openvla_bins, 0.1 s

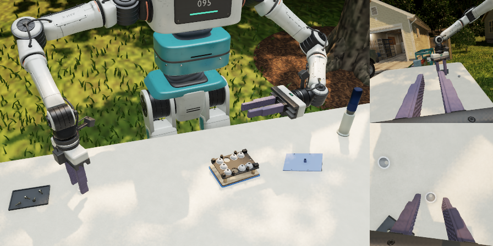R -328 192 1076, 1 80 60, 70 42 -57, 44. L 197 -40 1074, -94 21 -29, -35 -56 75, 30. Base. Camera 831, 0 -80 -60

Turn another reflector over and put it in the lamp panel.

128 128 129 128 128 128 62 128 128 128 128 128 128 59 128 128 128
